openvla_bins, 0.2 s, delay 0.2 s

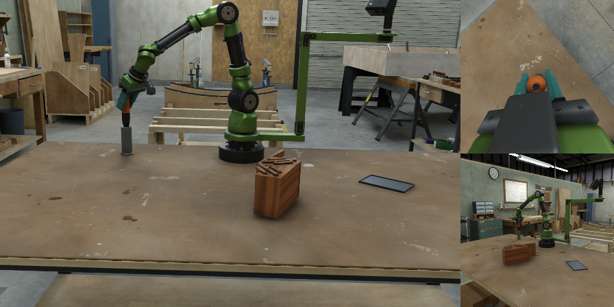R -388 -179 1714, -46 73 50, 51 -25 82, 34. Camera 473, 3 -96 -26

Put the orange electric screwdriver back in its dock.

128 131 128 128 128 128 0
